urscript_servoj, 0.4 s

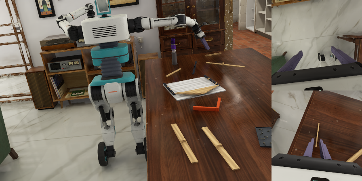R joints 66 89 -82 64 -109 63 66, 347 -810 73, 6 -45 -89, -99 -13 0, 24. L joints 103 33 -84 81 -81 105 -130, 512 184 273, 0 0 -100, 0 -100 0, 128. Torso joints 321. Base. Camera -1927 -278 663, 93 6 -37, 1 -99 -13
servoj([1.1602, 1.5495, -1.4361, 1.1210, -1.8992, 1.0909, 1.1582]) # right
rq_move(207) # right
servoj([1.8043, 0.5728, -1.4586, 1.4187, -1.4075, 1.8377, -2.2616]) # left
rq_move(0) # left
set_torso([0.321])
set_base([0.000, 0.000, 0.0000])

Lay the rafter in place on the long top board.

servoj([1.1573, 1.5577, -1.4372, 1.1287, -1.8973, 1.0884, 1.1596]) # right
set_base([0.000, 0.000, -0.0002])
